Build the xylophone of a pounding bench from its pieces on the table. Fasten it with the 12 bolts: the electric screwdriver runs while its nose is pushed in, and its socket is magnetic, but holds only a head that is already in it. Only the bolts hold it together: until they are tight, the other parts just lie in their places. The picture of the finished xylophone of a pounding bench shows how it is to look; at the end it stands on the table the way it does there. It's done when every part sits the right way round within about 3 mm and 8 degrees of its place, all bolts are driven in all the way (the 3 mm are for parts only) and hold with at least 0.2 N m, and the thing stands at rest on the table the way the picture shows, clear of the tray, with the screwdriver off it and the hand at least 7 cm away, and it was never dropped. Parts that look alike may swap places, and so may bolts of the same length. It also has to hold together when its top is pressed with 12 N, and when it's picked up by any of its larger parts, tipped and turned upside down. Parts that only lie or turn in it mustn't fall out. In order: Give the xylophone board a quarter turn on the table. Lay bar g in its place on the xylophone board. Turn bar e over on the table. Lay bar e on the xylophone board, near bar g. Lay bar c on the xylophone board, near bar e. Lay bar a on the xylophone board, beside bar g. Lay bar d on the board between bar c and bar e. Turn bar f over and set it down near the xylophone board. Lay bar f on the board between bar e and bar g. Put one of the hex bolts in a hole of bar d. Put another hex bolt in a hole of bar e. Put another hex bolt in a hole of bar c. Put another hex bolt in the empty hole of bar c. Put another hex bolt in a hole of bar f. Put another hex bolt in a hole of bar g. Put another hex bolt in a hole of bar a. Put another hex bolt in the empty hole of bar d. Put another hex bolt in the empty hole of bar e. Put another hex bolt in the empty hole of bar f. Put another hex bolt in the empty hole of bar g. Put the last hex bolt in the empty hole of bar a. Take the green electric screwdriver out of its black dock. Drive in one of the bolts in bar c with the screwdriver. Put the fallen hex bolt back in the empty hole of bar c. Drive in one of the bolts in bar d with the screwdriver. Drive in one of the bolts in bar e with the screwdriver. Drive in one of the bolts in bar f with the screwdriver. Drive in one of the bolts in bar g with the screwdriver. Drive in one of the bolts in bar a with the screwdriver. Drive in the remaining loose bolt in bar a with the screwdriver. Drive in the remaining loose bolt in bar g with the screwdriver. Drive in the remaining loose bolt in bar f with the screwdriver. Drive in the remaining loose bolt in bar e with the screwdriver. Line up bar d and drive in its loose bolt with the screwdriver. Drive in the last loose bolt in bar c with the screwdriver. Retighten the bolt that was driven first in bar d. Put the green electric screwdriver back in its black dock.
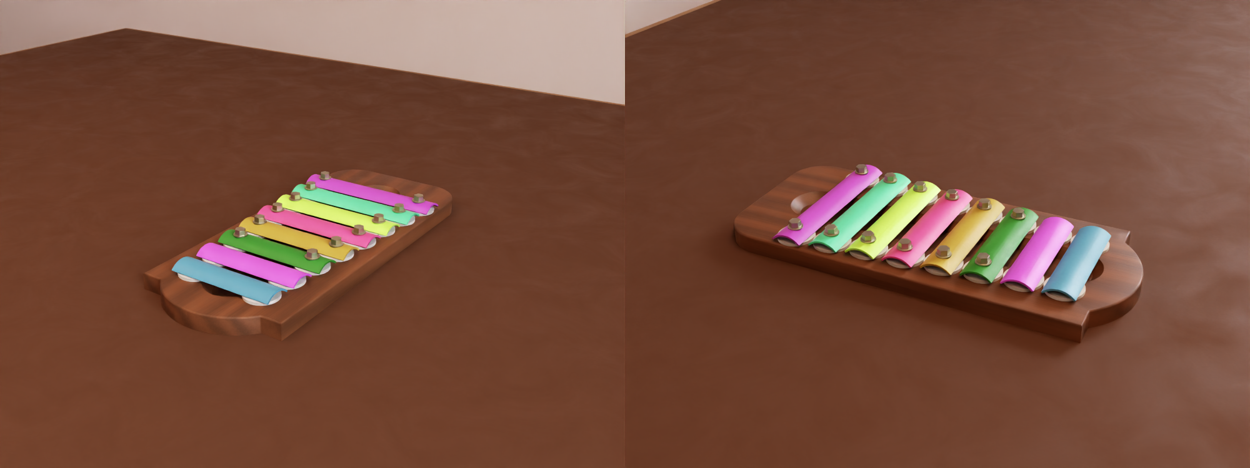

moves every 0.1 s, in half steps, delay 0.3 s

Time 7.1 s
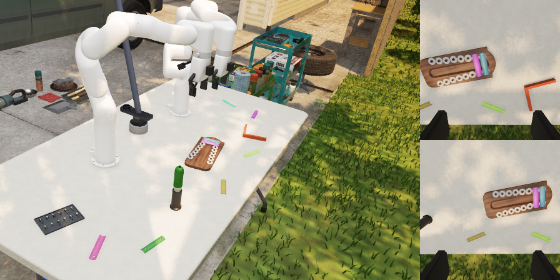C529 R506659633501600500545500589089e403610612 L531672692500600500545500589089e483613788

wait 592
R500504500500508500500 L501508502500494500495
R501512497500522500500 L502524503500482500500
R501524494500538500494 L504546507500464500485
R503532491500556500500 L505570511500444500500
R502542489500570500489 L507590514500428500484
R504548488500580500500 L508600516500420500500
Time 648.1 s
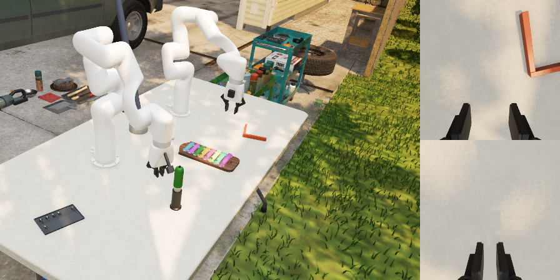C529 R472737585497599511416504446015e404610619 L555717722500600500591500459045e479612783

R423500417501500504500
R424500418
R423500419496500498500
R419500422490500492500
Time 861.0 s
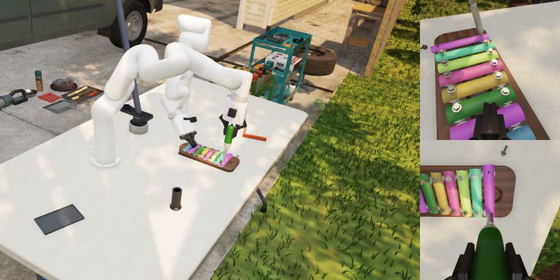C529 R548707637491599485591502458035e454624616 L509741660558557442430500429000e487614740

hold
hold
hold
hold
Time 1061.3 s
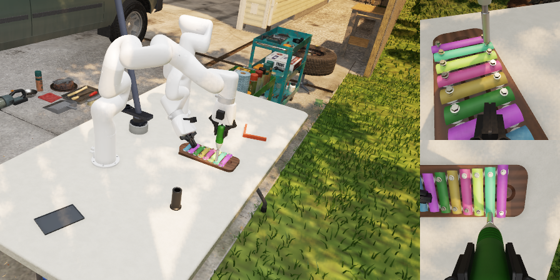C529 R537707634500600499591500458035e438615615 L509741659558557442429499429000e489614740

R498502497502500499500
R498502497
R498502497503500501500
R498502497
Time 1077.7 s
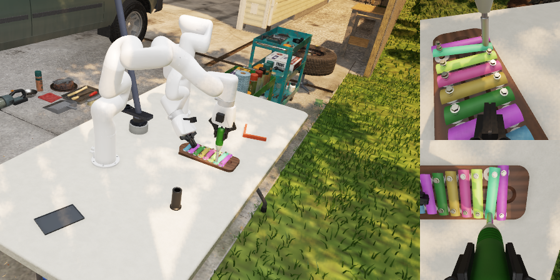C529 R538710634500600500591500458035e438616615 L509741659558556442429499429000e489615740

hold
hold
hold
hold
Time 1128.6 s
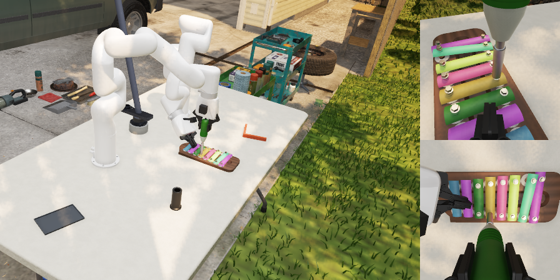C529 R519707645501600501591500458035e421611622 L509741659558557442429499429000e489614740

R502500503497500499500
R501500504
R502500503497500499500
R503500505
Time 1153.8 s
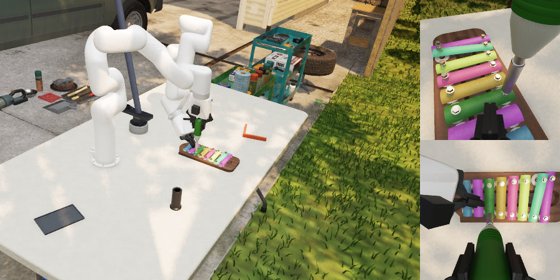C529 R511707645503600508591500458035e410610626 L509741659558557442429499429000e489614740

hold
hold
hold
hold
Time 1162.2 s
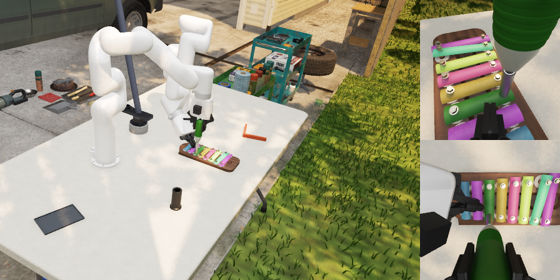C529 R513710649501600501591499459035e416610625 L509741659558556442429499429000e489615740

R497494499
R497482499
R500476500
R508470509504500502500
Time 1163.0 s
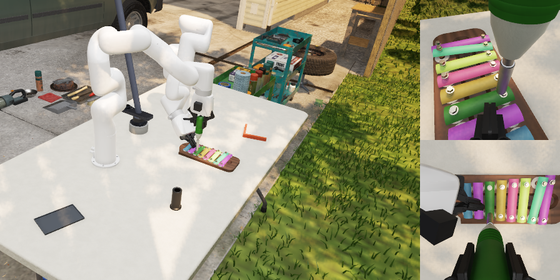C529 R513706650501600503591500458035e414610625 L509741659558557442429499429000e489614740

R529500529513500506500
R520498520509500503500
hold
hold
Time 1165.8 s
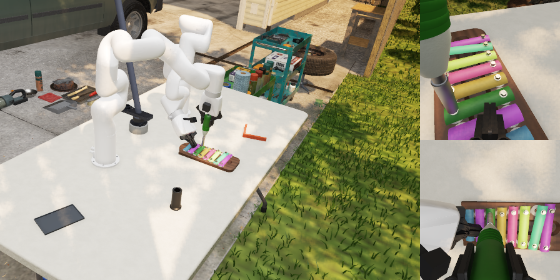C529 R521707660496599515591510459035e428612620 L509741659558557442429499429000e489614740

R497504509496500498500
R494504513492500496500
R494508513492500496500
R494508513492500496500
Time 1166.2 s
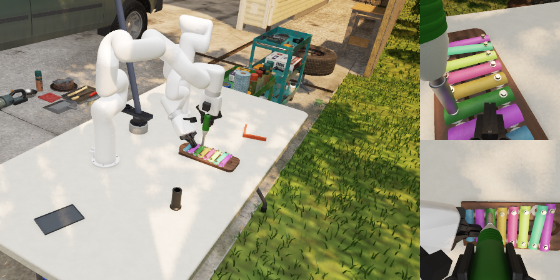C529 R521708661497599513591508459035e428612620 L509741659558556442429499429000e489614740

R496508512493500497500
R495508511493500497500
hold
R499506503500500500500
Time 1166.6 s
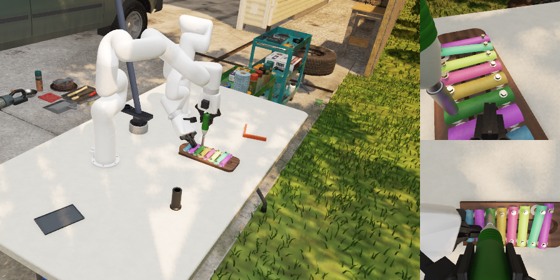C529 R520708663499600506591503458035e428612621 L509741659558557442429499429000e489614740

hold
hold
hold
hold
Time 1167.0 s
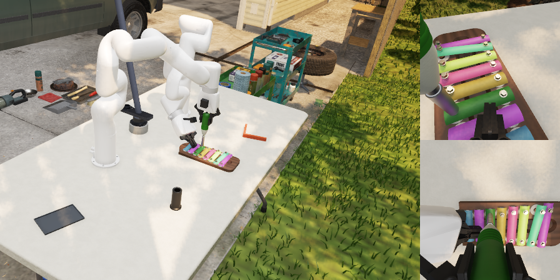C529 R520708665500600502591501458035e428612622 L509741659558557442429499429000e489614740

R498502501
R498498501500500500500
R498502501
R498506501500500500500
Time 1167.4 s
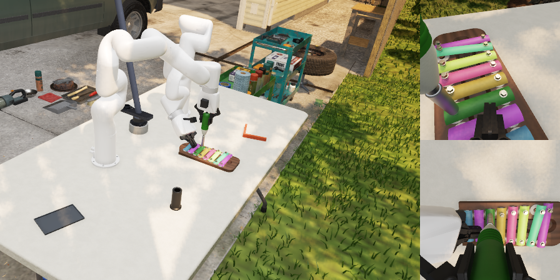C529 R520708665500600502591501458035e428612622 L509741659558556442429499429000e489614740

R499508498
R499510498
hold
R499510498
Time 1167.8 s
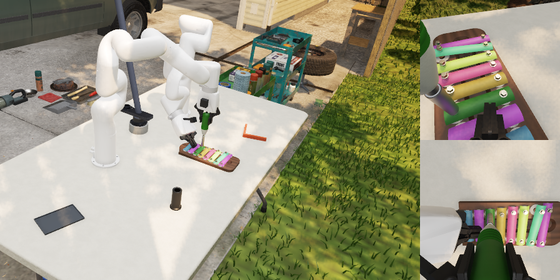C529 R520708665501600501591500458035e428612622 L509741659558556442429499429000e489614740

hold
R499510498
hold
hold
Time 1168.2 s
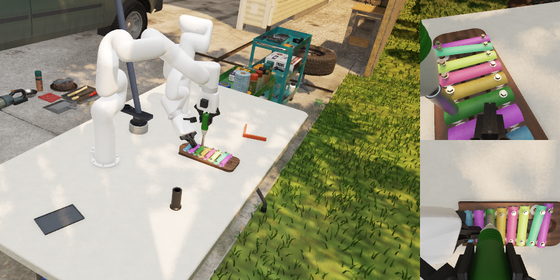C529 R520709665501600502591500458035e428612622 L509741659558556442429499429000e489614740

R499510498
hold
R499510498
R499510498
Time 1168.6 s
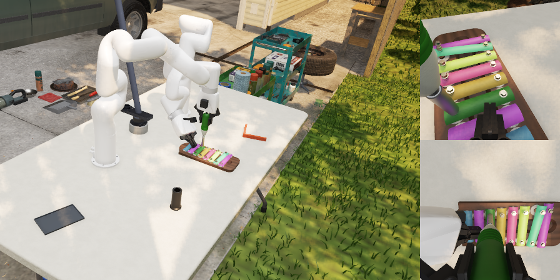C529 R520709665501600501591500458035e428612622 L509741659558556442429499429000e489614740

hold
R499510498
R499510498
R499512498
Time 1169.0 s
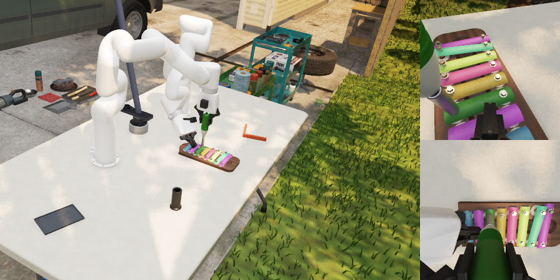C529 R520709665501600501591500458035e428612622 L509741659558556442429499429000e489614740

hold
R499512498
hold
R499512498
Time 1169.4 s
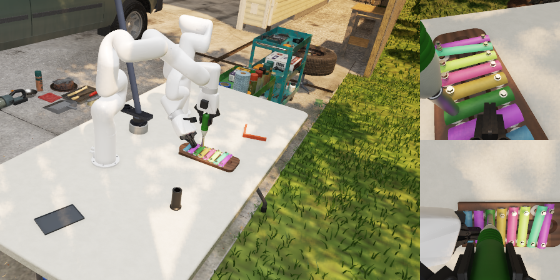C529 R520710665501600501591500458035e429612622 L509741659558556442429499429000e489614740

hold
R499512498
hold
hold
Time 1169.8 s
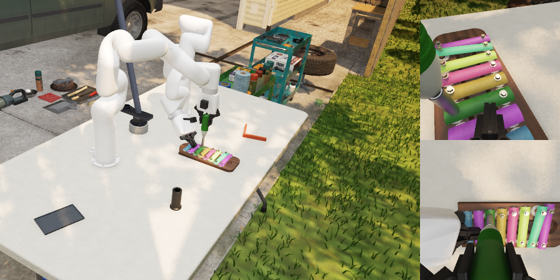C529 R520710665501600501591500458035e429612622 L509741659558556442429499429000e489615740

hold
hold
hold
hold
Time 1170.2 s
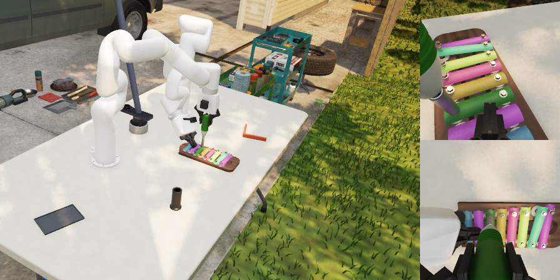C529 R520710665501600502591500459036e429612622 L509741659558556442429499429000e489614740

hold
hold
hold
hold
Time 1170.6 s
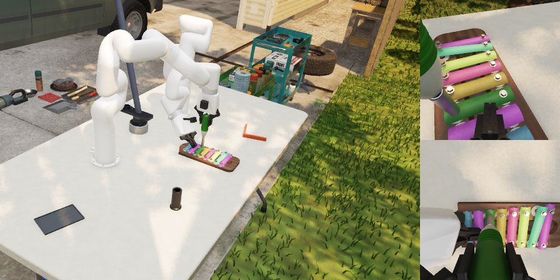C529 R520710665501600502591500458036e429612622 L509741659558556442429499429000e489614740

hold
hold
hold
hold
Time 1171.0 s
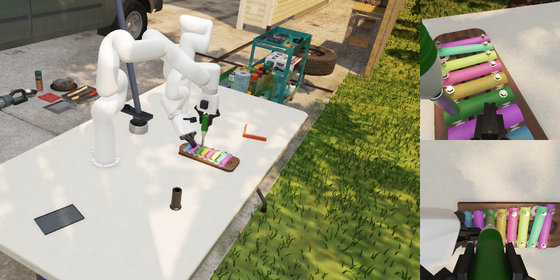C529 R520710665501600502591500458036e429612622 L509741659558556442429499429000e489614740

hold
hold
hold
hold
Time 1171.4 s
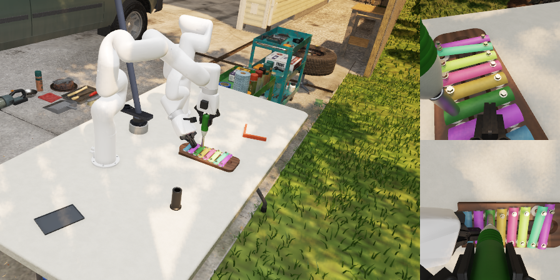C529 R520710665501600502591500458036e429612622 L509741659558556442429499429000e489614740

hold
hold
hold
hold
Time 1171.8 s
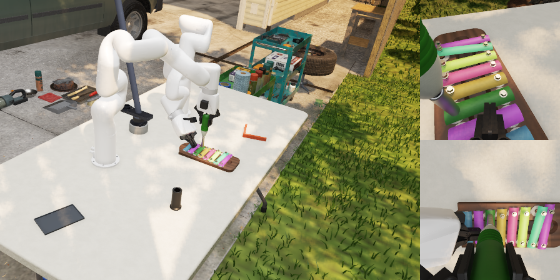C529 R520710665501600502591500458036e429612622 L509741659558556442429499429000e489614740

hold
hold
hold
hold
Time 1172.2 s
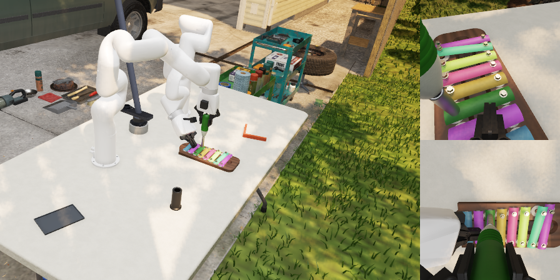C529 R520710665501600502591500458036e429612622 L509741659558556442429499429000e489614740

hold
hold
hold
hold
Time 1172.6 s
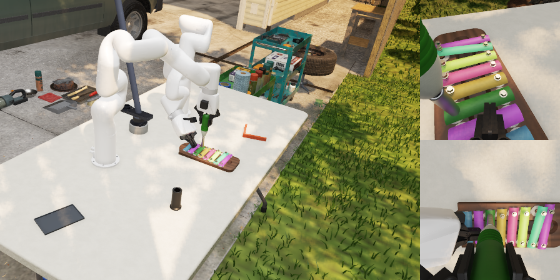C529 R520710665501600502591500458036e429612622 L509741659558556442429499429000e489614740

hold
hold
hold
hold
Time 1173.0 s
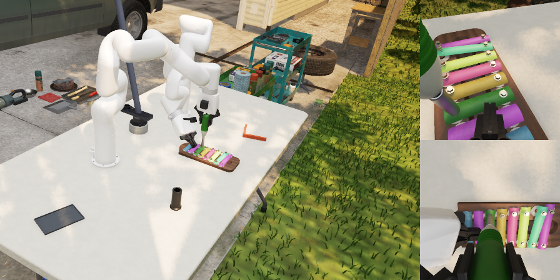C529 R520710665501600502591500458036e429612622 L509741659558556442429499429000e489614740

hold
hold
hold
hold
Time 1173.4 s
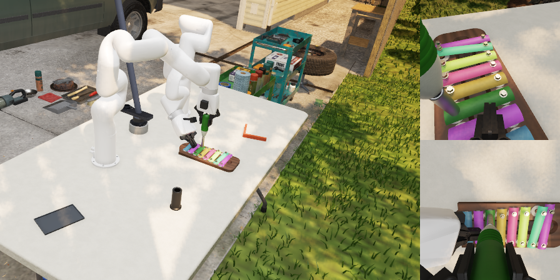C529 R520710665501600502591500458036e429612622 L509741659558556442429499429000e489614740

hold
hold
hold
hold
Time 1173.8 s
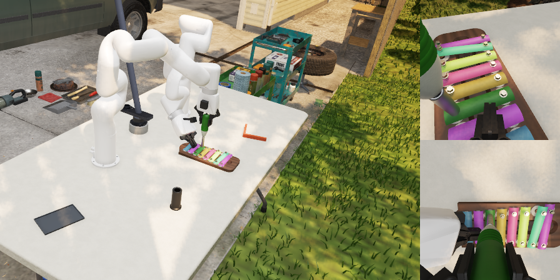C529 R520710665501600502591500458036e429612622 L509741659558556442429499429000e489614740

hold
hold
hold
hold
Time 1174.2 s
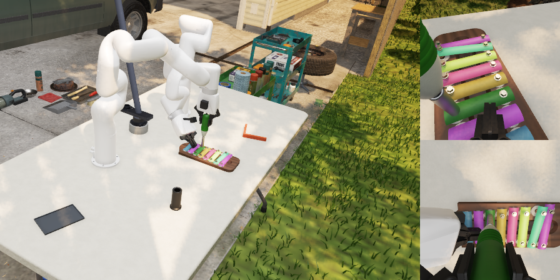C529 R520710665501600502591500458036e429612622 L509741659558556442429499429000e489614740

hold
hold
hold
hold
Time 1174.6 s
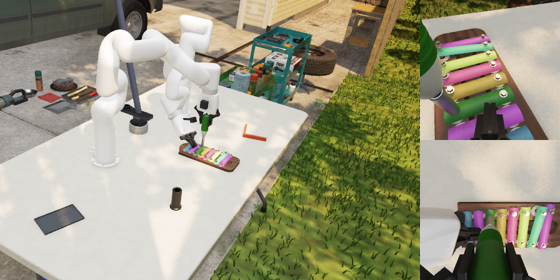C529 R520710665501600502591500458036e429612622 L509741659558556442429499429000e489614740

hold
hold
hold
hold
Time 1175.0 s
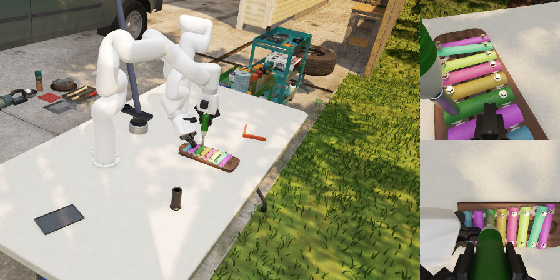C529 R520710665501600502591500458036e429612622 L509741659558556442429499429000e489614740

hold
hold
hold
hold
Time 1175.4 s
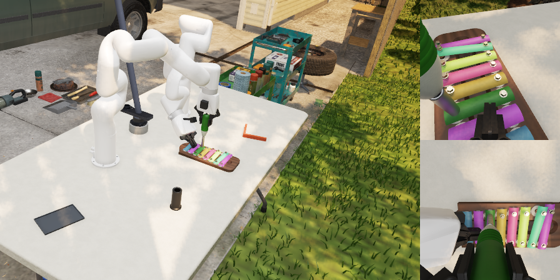C529 R520710665501600502591500458036e429612622 L509741659558556442429499429000e489614740

hold
hold
hold
hold
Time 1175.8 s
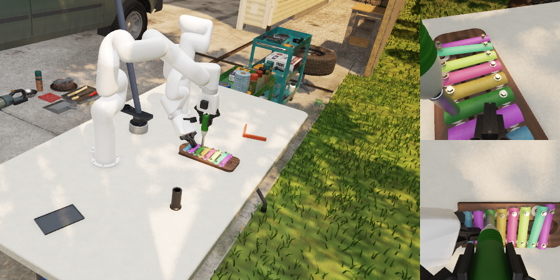C529 R520710665501600502591500458036e429612622 L509741659558556442429499429000e489614740

hold
hold
hold
hold
